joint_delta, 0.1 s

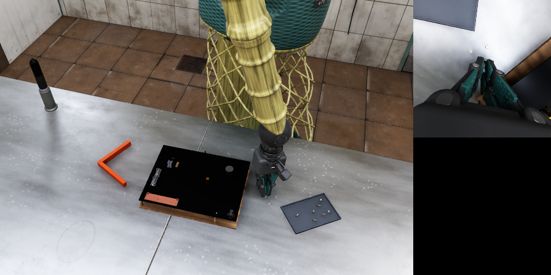R joints 133 39 -11 126 -107 -19 93, 489 -473 788, 3 -6 -100, -40 -92 4, 6. Torso joints 686. Base. Camera 959 -1036 1762, -55 41 -73, 60 80 0

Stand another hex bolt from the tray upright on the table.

R495506504498491496506498 B500500500
